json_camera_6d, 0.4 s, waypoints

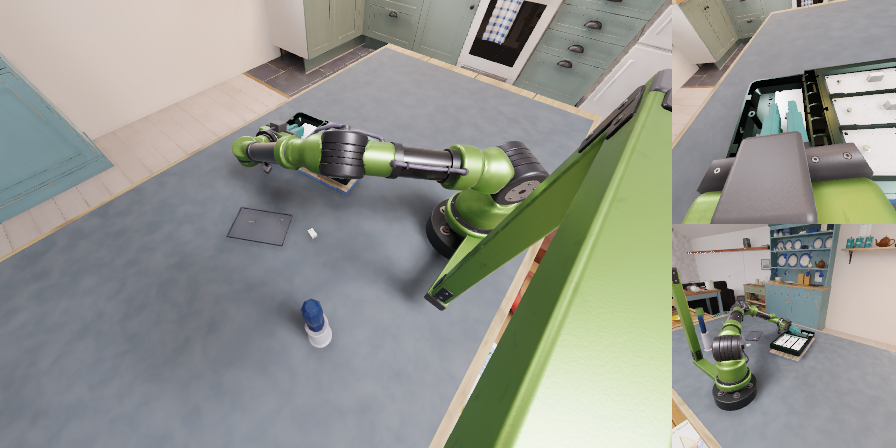R -121 -292 749, 44 -52 73, 88 39 -26, 13. Camera 533, 0 -55 -84
{"arm": {"position": [-0.121, -0.292, 0.749], "rotation": [0.152, -0.756, -0.637, 0.883, 0.393, -0.256], "gripper": 0.013}}

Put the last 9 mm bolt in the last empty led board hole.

{"arm": {"position": [-0.120, -0.290, 0.750], "rotation": [0.136, -0.743, -0.655, 0.883, 0.390, -0.260], "gripper": 0.000}}
